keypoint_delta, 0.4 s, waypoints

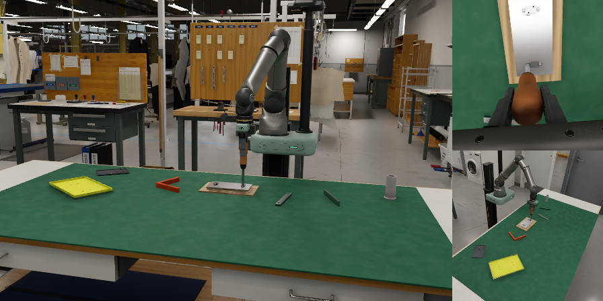R 77 363 1792, 0 100 -1, 23 1 97, 34. Base. Camera 532, 0 20 98, 100 -1 0

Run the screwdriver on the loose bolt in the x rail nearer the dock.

R500507501505500535490500469 B500500500
